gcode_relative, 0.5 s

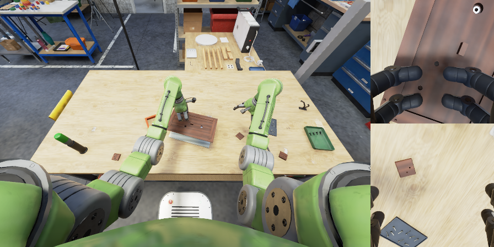R 562 -352 167, 14 0 -99, 86 49 12, 126, tips 18 -74 147, 18 74 147, -18 74 147, -18 -74 147. L 581 7 145, 2 -22 -98, -100 -5 -1, 22, tips 18 19 131, 18 -19 131, -18 -19 131, -18 19 131. Base. Camera 105 -1 792, 54 1 -84, 1 -100 0

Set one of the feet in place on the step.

T1 G91 G1 X-7.9 Y-2.5 Z-23.4 A2.6 B2.0 C-21.6 S57.8
T1 M100 (thumb) 0.0 33.7 5.5
T1 M100 (index) 0.0 -49.8 4.6
T1 M100 (middle) 0.0 -49.8 4.6
T1 M100 (ring) 0.0 49.8 4.6
